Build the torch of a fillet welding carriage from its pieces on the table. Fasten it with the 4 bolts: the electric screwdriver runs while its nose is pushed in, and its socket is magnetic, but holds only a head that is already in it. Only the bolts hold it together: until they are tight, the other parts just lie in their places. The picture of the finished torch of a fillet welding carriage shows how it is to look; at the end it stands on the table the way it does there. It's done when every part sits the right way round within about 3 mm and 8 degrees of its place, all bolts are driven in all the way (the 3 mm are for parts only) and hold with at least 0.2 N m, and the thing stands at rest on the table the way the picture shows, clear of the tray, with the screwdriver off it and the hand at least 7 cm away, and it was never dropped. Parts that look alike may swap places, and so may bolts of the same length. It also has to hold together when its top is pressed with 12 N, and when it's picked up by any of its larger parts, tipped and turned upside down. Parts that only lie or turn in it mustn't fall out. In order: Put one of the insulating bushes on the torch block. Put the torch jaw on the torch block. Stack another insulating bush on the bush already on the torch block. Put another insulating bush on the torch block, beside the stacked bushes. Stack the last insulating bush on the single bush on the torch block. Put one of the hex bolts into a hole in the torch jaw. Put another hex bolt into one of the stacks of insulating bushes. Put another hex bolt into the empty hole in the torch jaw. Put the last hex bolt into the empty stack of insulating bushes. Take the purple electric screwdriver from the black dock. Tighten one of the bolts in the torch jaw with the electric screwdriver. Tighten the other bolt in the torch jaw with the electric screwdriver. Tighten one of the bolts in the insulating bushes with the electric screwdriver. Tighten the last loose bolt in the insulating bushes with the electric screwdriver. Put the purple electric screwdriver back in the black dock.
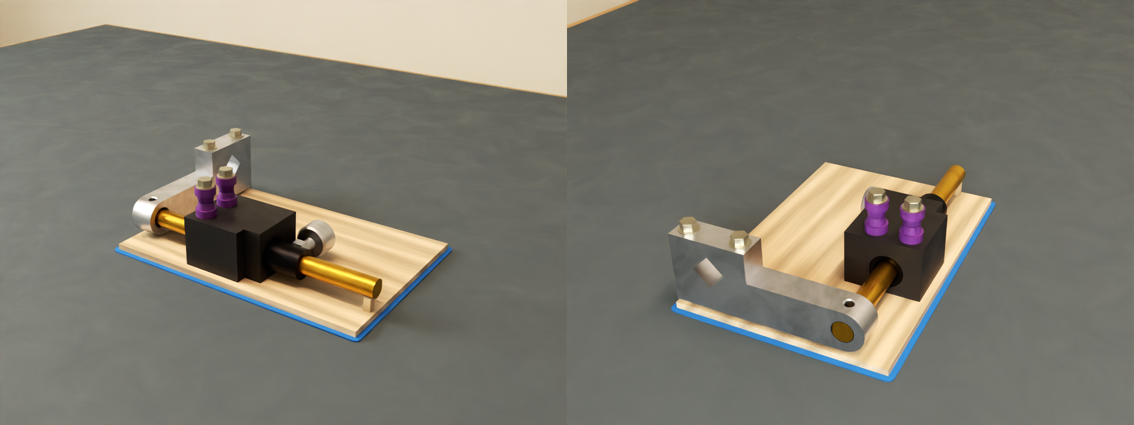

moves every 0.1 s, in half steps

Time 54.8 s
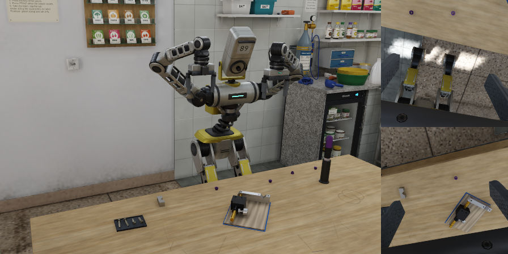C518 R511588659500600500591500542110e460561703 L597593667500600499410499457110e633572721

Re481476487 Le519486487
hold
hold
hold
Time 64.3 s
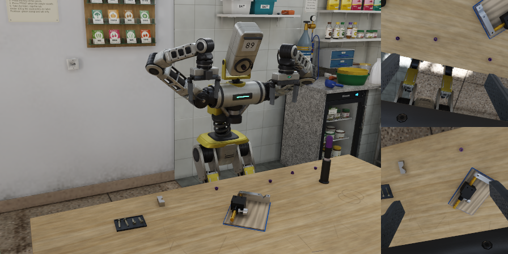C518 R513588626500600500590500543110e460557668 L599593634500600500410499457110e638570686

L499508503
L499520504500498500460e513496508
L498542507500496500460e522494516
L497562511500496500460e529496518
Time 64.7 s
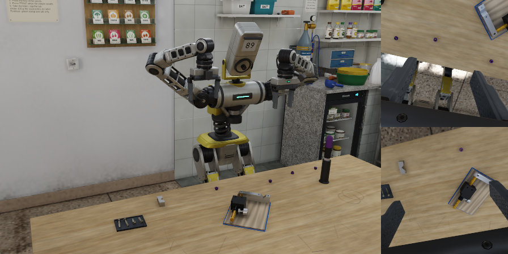C518 R513588626500600500590500543110e460557668 L599598635500600499410500456070e640569688

L499582517500494500460e535504518
L501594521500492500500
L499602521500490500500
L495604518501490502500
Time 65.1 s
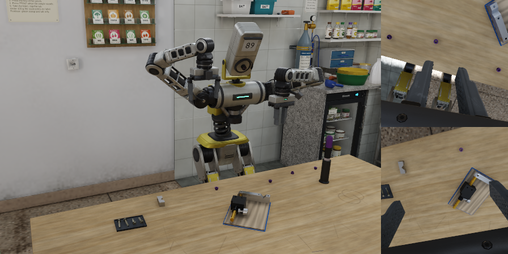C518 R513588626500600500590500543110e460557668 L598621639500600499414500450030e648574690

L495606518501492502500e525538498
L497606522500492500500e522546497
L497604524500492500500
L496602520500492500500
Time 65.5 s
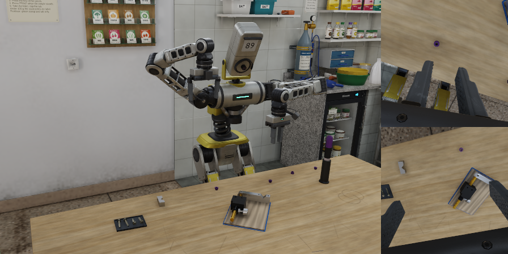C518 R513588626500600500590500543110e460558668 L598642643500600500417500445030e653584690

L496602520500492500500
L497604524500492500500
L499604521500492500500
L497604518500492500500
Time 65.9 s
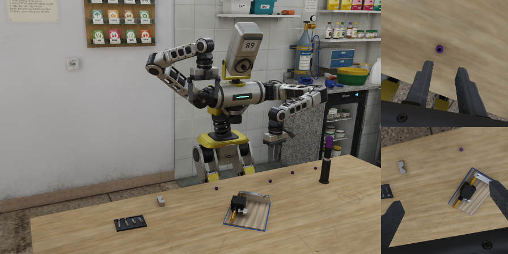C518 R513588626500600500590500543110e460558668 L597667648500600500421500439030e655595688

L497598516500492500500
L501588515500494500500
L502572512500496500500
L500554506
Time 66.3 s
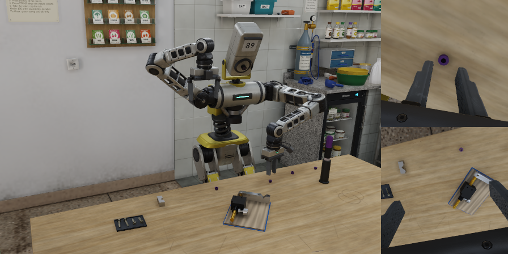C518 R513588626500600500590500543110e460558668 L597685651500600500423500436030e655605687

L501536502
L500520500500498500500
L500508500
hold
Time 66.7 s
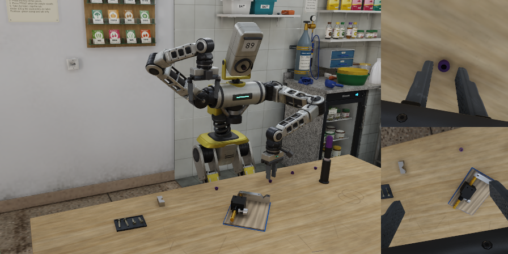C518 R513588626500600500590500543110e460558668 L597689651500600500424500435030e654609687

hold
L500500500
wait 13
L500504500
L499514503
L499520503
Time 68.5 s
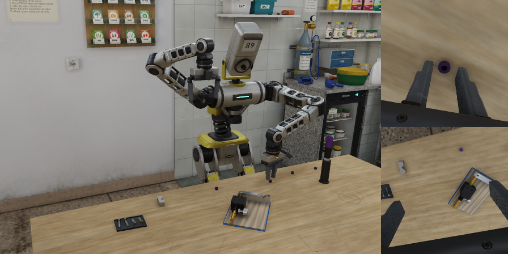C518 R513588626500600500590500543110e460558668 L597691652500600500424500435030e654609687

L501520502
L500514500
hold
hold
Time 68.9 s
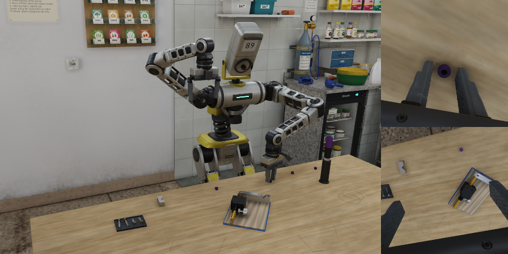C518 R513588626500600500590500543110e460558668 L597694652500600500424500435030e653611687

L501500502500500500470
hold
hold
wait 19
R504506501501502496500 L500496500
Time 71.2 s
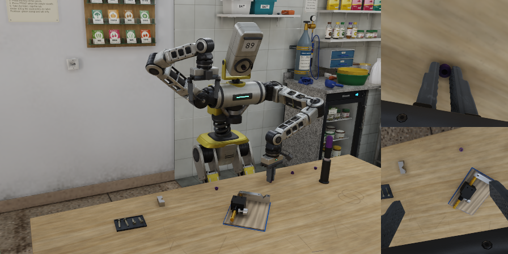C518 R513588626500600500590500543110e460558668 L597694652500600500424500435015e653611687

R511518503501504491500 L499490498
R511520503503504489500 L499488498
Re497496509
Re504480520
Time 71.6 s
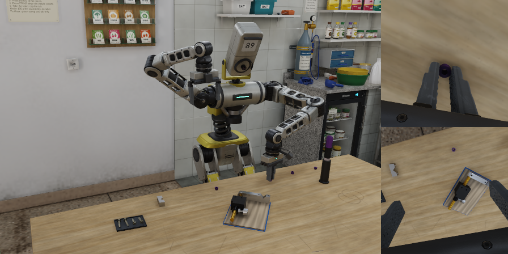C518 R515591626506600501591494540110e458559668 L597692652500600500424500435015e654610687

R504506501499502498460e502484518 L500496500499500503500
R518532503503508482460 L497484497497500505500
R535556503507512464460 L491472492494498513500
R548576505512516452460 L484464489489496525500
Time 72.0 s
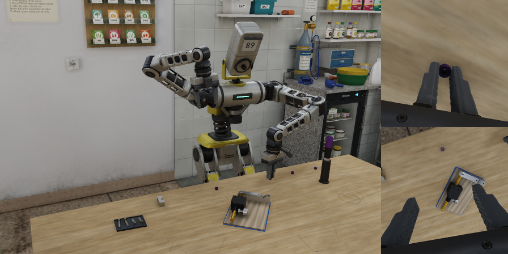C518 R519597626520598503591481536070e454563669 L596689651495600498424495435015e656609689

R558584508516520446460 L477462487486494534500e541498535
R559586508518520446487 L470466480481492546500
R559586506520518447500 L464468474478490556500
R561584505526514450500 L464468474478490560500
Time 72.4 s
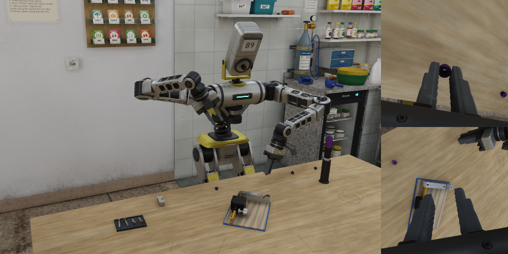C518 R531616628558581509579442517027e444592664 L590681647464592483435462434015e665612698

R561582505531510452500e508672485 L465466476478492562500
R559584508536506457500e522654495 L465464478478492562500
R559584508537502460500 L465462478478492562500
R557582507541500463500 L467462477481494563500
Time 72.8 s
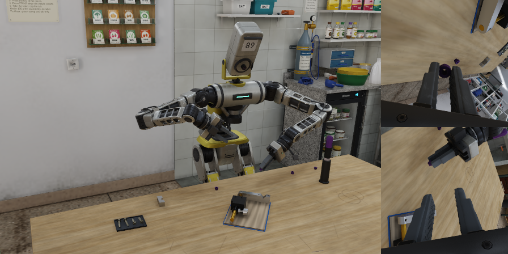C518 R545635629581553524556417495027e448625663 L582673642429562467465428440015e671624710

R556580505541498463500 L469462476483494563500
R555580501541496463500 L470460478482494561500
R553578501539494466500 L469462483483496556500
R550568505535494472500 L472468484487498549500
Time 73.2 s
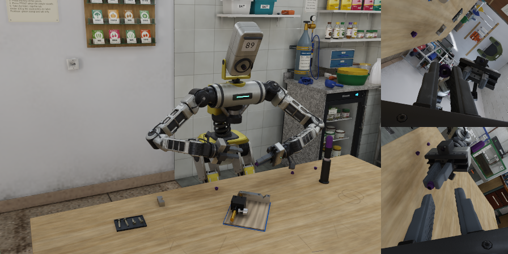C518 R557652630590519538532411468027e461648664 L576664637411521458504414449015e664647720

R545554508529496478500 L476474485489500537500
R539536510520496485500 L482484489493500523500
R535522510511498490500 L487492494496500512500
R523508507 L493496498
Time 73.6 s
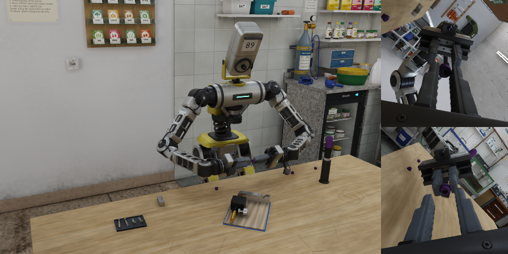C518 R566661632590500543522413455027e472659666 L572661635409501458521414454015e654657722

R513502506
hold
hold
hold
hold
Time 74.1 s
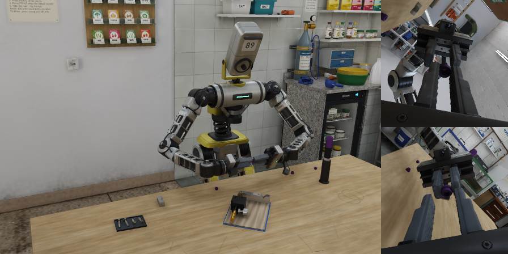C518 R567661633591500542521414455027e473659666 L571661635409500458521413454015e654657722

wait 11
R503498501
R507496502
R511494503
R514496504
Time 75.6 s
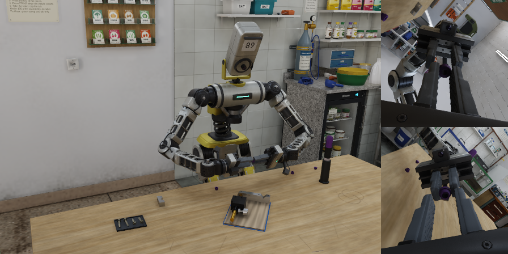C518 R569661633591500542521414455027e474659666 L571661635409500458521413454015e654657722

R512498504
hold
R503500501
R501500502500500500473
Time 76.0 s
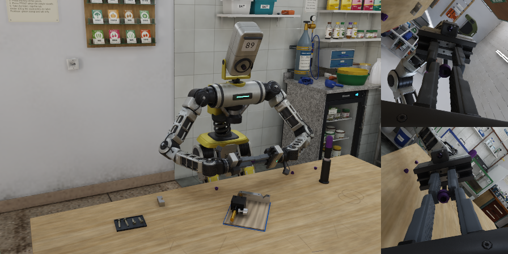C518 R570660634591500542521413455027e474660666 L571661635409500458521413454015e654657722

hold
hold
hold
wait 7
L500502500500500500514
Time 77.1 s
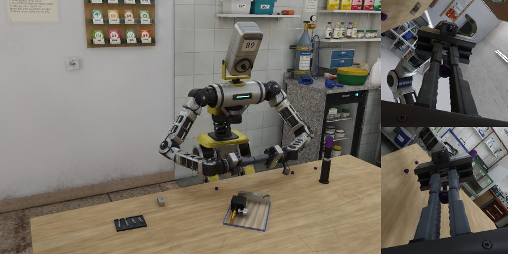C518 R570660634591500542522414455012e474660666 L571660635409500458521413455015e654657722

L500502500500500500513
L500500500
hold
hold
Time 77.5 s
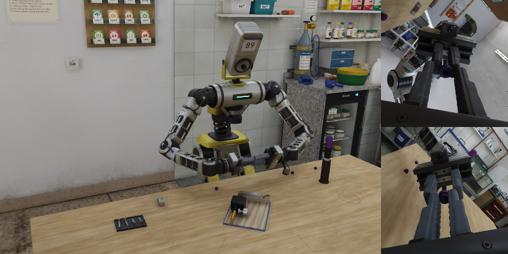C518 R570660634591500542521413455012e474660666 L571661635409500458521413455028e654657722

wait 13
R499500498
R497500497 L505500503
R492500494 L511500507
R485502486497500505500 L521502514503500495500
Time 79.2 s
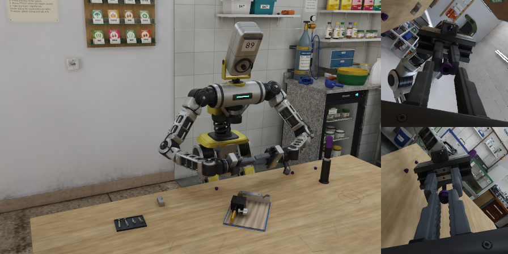C518 R570660633591500542521413455012e474659666 L572661635410500457521413455028e655657723

R480506477494500515500 L532506519505500490505
R479512467488500527500 L545510527510500480500
R480518458481500538500 L554514537515500468497
R484522453478500547500 L559518544520502458500
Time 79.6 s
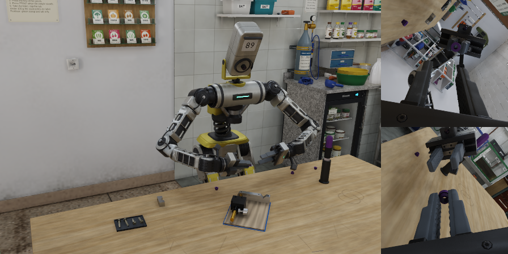C518 R566662628589516542534415460012e471653659 L580662640410513458511414450031e666648727

R486524450474500555500 L564524548524502452500e571388506
R486522446473500557500 L569528551525500448500
R487520441473500557500 L569530551524500446500
R484520440473500557500 L570530553527500447500
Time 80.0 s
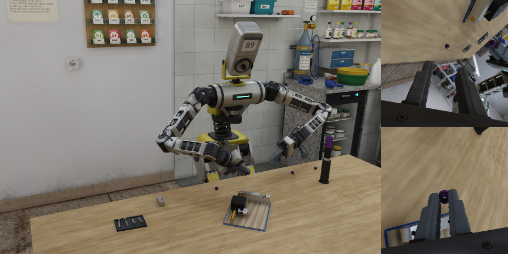C518 R562668615571563533570432478012e474643647 L596668652425556465477428434030e679625729

R484520440472500556500 L573526554527500447500
R483518440472500556500 L573522556526500445500
R481518441473500557500 L573520556526500445500
R479516442474502555500 L573520556526500445500
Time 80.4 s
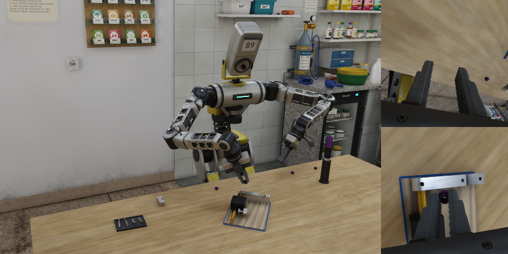C518 R558672601537591517593465489012e483635637 L612673664455587478454457423030e682614732

R478514446475500552500 L573522556527500447500
R481518456478500543500 L565518550526500450500
R487522468483500533500 L557514545522502457500
R491526480490500520500 L542510532517502467500
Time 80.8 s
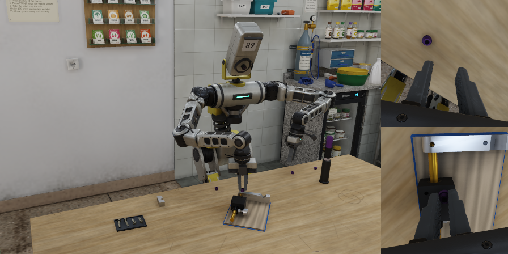C518 R554676592505600502600495491012e493630632 L627677675490599494444490418030e682610729

R497528491495500510500 L526506523512500479500e497490484
R499524498 L512502511507500489500
R500516500 L503500503
hold
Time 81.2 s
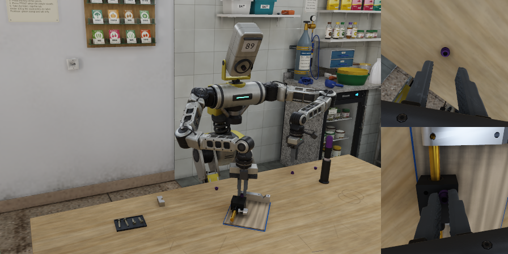C518 R554680590500600500600500491012e495632632 L631678678500600500444500417030e682608727

R501502502
hold
hold
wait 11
R500502500
